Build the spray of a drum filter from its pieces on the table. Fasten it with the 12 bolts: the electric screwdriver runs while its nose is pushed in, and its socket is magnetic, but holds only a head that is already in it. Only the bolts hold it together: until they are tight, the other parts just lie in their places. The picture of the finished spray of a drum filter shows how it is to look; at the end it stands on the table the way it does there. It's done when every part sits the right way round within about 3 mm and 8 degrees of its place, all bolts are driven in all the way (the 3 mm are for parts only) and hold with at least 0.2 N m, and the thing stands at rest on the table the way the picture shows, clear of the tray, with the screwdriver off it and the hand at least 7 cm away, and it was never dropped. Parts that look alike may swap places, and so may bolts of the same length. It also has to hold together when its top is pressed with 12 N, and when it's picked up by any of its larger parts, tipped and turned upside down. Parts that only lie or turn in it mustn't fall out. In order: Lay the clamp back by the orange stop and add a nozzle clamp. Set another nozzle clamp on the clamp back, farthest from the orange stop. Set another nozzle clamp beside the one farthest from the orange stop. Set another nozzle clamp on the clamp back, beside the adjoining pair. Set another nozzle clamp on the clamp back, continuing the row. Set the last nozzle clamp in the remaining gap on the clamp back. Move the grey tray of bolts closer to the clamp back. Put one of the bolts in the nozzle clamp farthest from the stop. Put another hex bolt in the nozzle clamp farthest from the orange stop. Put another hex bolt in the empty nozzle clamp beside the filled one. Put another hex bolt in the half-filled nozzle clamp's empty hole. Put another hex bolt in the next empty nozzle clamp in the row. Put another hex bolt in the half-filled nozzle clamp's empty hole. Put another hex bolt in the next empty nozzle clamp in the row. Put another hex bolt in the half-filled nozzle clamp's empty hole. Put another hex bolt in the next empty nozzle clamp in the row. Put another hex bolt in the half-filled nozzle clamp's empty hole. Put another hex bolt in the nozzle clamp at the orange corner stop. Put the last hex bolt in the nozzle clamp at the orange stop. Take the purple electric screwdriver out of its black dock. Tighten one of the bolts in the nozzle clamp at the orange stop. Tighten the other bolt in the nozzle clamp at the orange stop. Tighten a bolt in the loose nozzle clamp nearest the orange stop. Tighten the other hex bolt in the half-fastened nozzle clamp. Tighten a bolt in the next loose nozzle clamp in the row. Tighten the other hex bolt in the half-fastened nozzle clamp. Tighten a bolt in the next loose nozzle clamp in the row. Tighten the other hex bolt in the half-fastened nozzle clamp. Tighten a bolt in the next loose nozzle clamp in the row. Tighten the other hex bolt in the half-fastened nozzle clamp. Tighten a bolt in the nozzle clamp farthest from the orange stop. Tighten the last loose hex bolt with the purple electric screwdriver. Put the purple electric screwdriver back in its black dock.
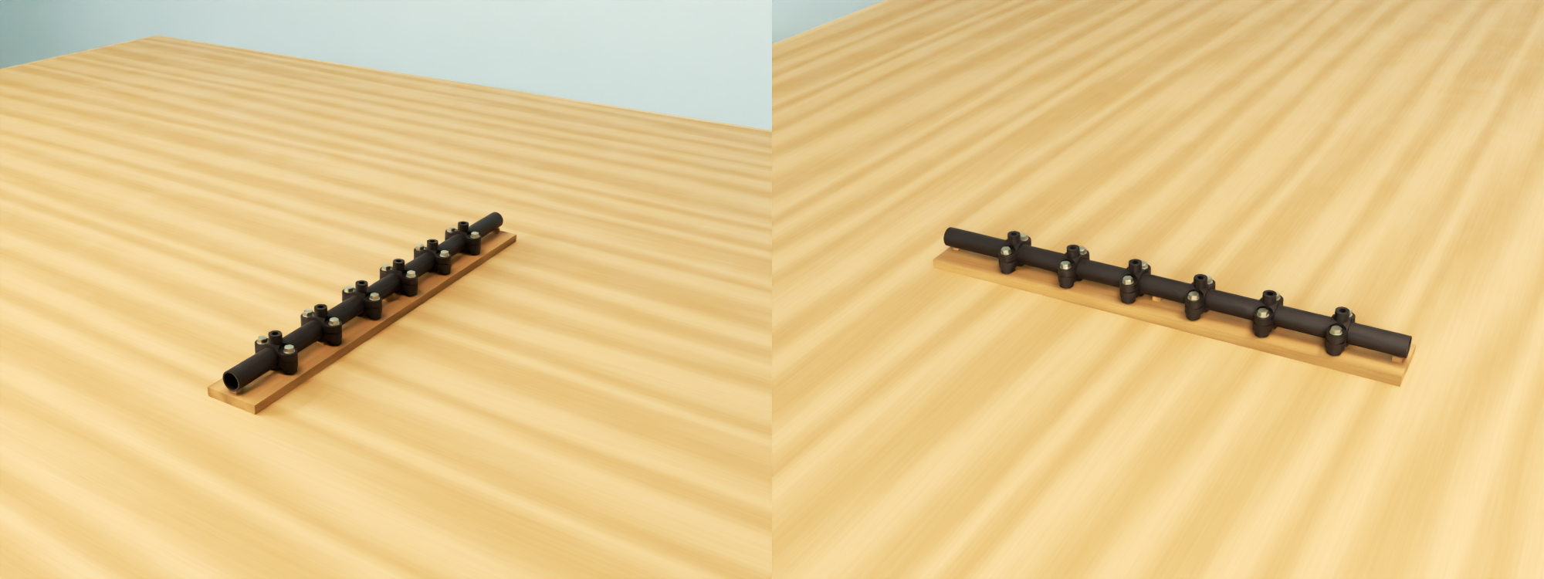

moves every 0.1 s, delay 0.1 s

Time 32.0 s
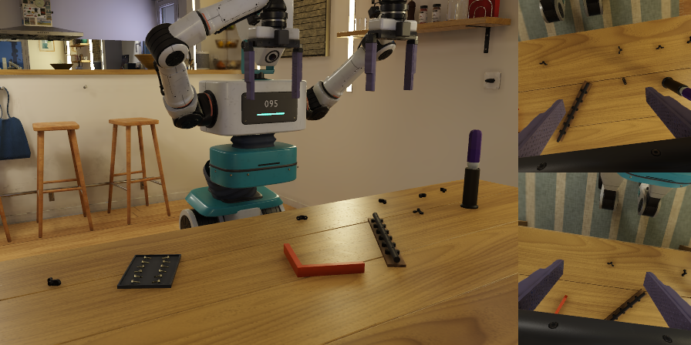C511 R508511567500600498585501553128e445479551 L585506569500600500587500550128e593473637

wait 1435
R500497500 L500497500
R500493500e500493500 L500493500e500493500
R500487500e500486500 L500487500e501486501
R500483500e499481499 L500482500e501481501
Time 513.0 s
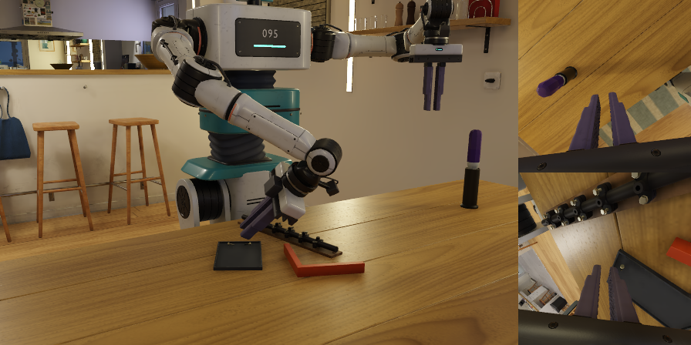C511 R492583510440569541506554416013e468500503 L621520588500600500400500500015e619474659

R501503499500502501500
R500502499
R500502498
R500501497
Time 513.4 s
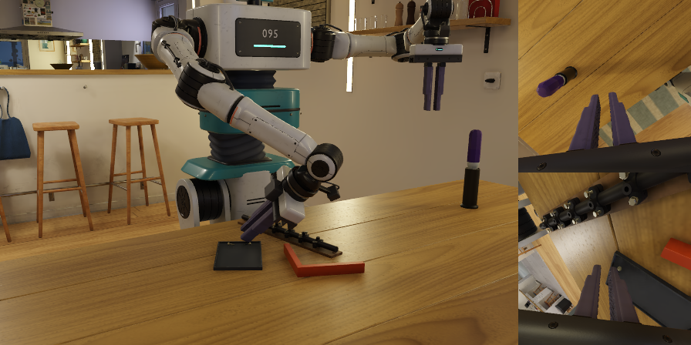C511 R492584510440568542503554416013e470501503 L621520588500600500400500500015e619474659

R500500498
R500500498
R501498498
R500497498
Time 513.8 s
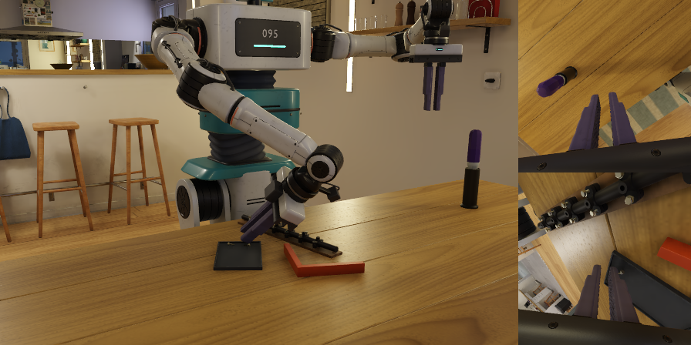C511 R492584509440568542503554416013e470501504 L621520588500600500400500500015e619474659

R500496499498501501500
R500496499495503501500
R500498498490505501500
R500500497486507502500
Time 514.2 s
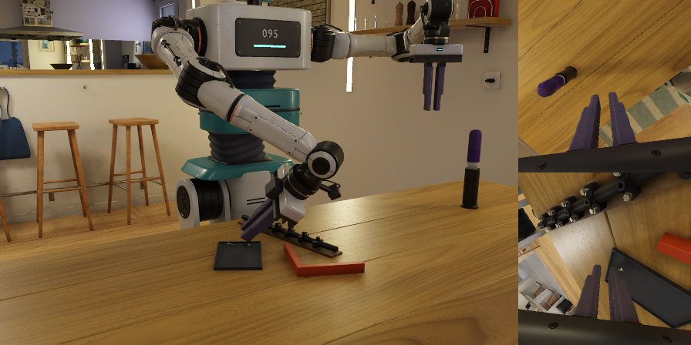C511 R492582508441570540500549413013e468499502 L621520588500600500400500500015e619474659

R501501497485509502500
R501502496484510502500
R500502496484510502500
R501502496485509501500
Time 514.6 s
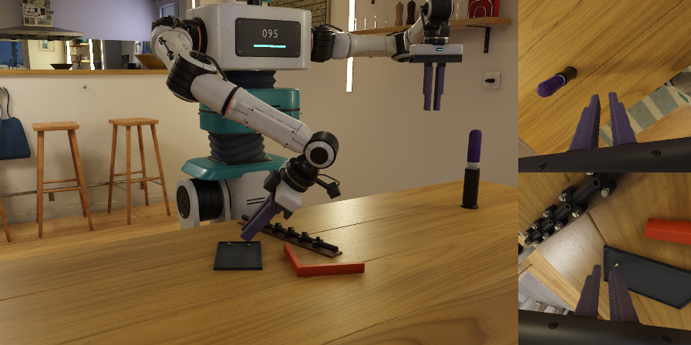C511 R493583506443576530486527405013e464496500 L621520588500600500400500500015e619474659

R501502497485509500500
R501502497485509500500
R501502497489507500500
R500501498494505500500
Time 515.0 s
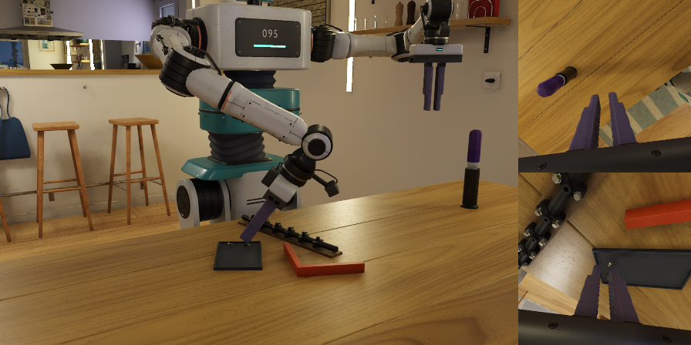C511 R494584505446582519473505404013e462493498 L621520588500600500400500500015e619474659

R500501500
hold
hold
R500500500
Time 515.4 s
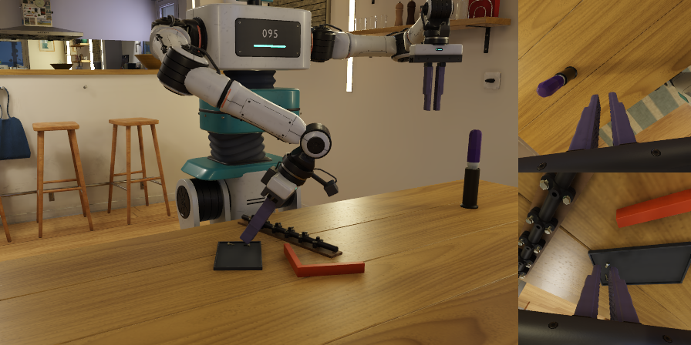C511 R494585504446582519470502405013e462493498 L621520588500600500400500500015e619474659

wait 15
R500500499499503500500
R499501499499507500500
R499503499500510500500
R500505499500510500500
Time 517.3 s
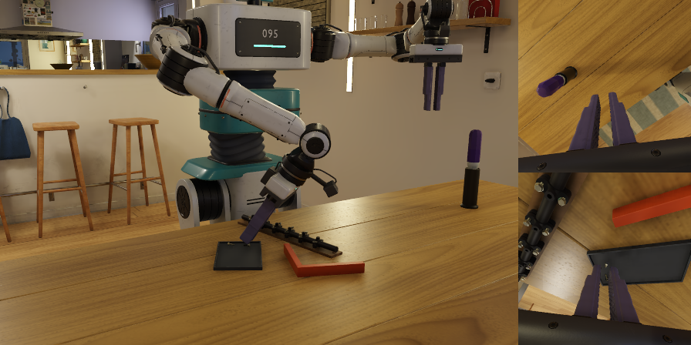C511 R493585504448582522463501407013e461494498 L621520588500600500400500500015e619474659

R500505499500506500500
R500505500500502500500
hold
R500502500
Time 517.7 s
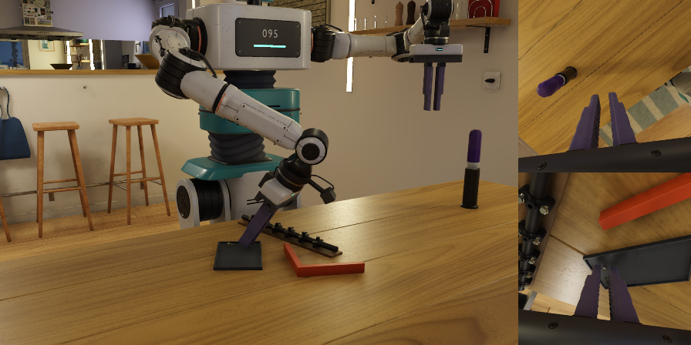C511 R493587503449582526456501410013e461495498 L621520588500600500400500500015e619474659

R500501500
hold
R500501500500500500487
hold
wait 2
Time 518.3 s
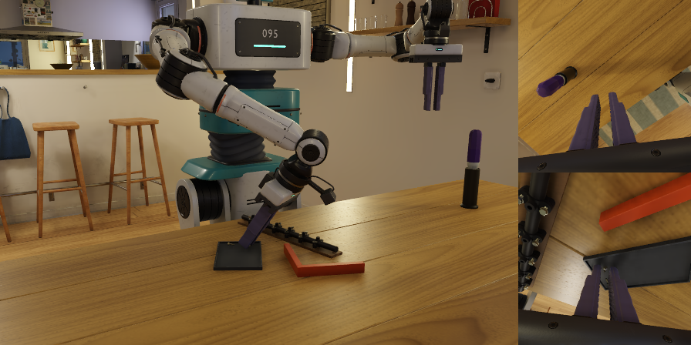C511 R493587503449582526456501410006e461495499 L621520588500600500400500500015e619474659

hold
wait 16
R500497500
R500491500500500498500
R502486500501498494500
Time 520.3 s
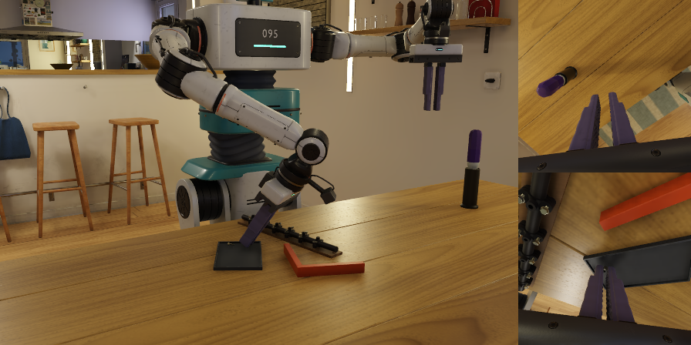C511 R494586504450583526456502410006e459494498 L621520588500600500400500500015e619474659

R504484499503496489500
R508485499504495485500
R511488498504494484500
R513491498503494483500
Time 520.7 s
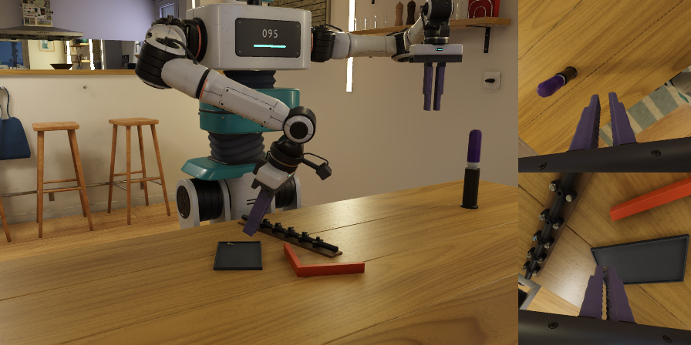C511 R498578503469591526467515407006e448489495 L621520588500600500400500500015e619474659

R514492498503494483500
R515493497502493483500
R516495497501493483500
R517496498501493483500
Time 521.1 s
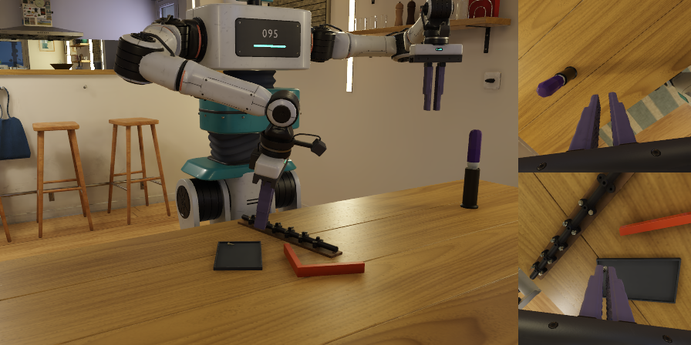C511 R503575502488596526480523405006e438488495 L621520588500600500400500500015e619474659

R517497498501493483500e481499501
R516497498500493483500
R517497498500493482500
R518498498499494482500
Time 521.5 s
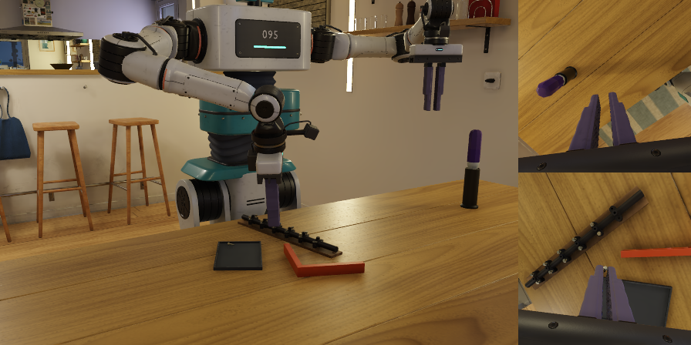C511 R511574501511596526498526404006e430488496 L621520588500600500400500500015e619475659

R517498498498494483500
R517498498498493483500
R518498498498493483500
R518500498497494482500
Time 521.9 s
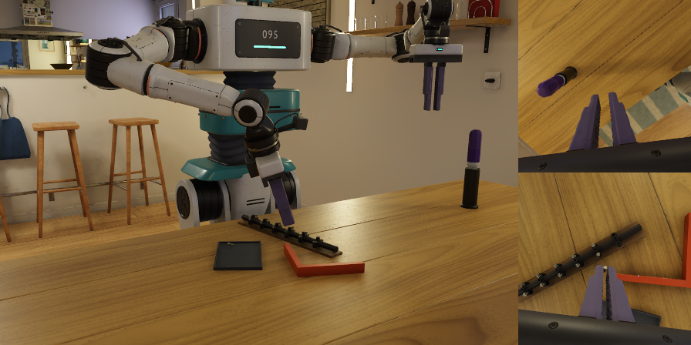C511 R519572500536590525516521404006e424491498 L621520588500600500400500500015e619475659

R517501497497494482500
R517503497496494483500
R517506497496495483500
R514509499496495483500
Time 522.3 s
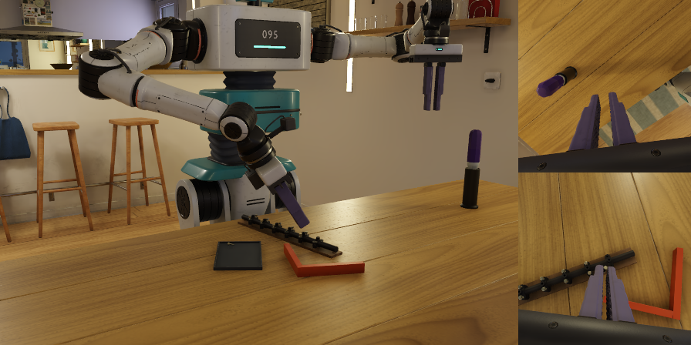C511 R526574499554581525528511404006e419497501 L621520588500600500400500500015e619475659

R511512499495496484500
R506514498496497488500
R502514499497498493500
R501509500
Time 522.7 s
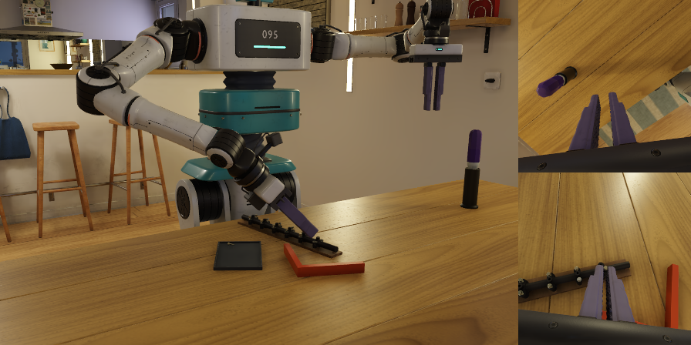C511 R529580499567571523534499406006e417504504 L621520588500600500400500500015e619475659

R501505500
R500502500
hold
hold
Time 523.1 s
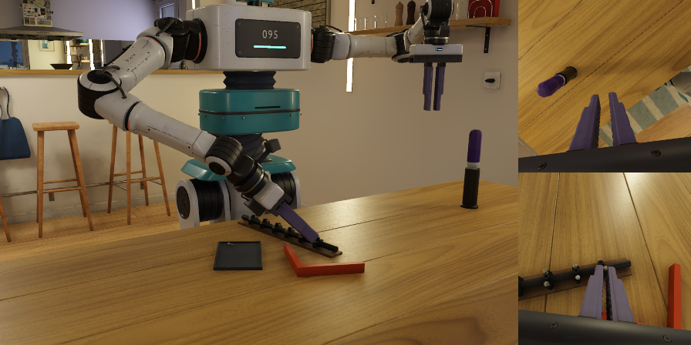C511 R529581499567571523534499406006e417505505 L621520588500600500400500500015e619475659

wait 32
R500501500
hold
R500502500
R500503500
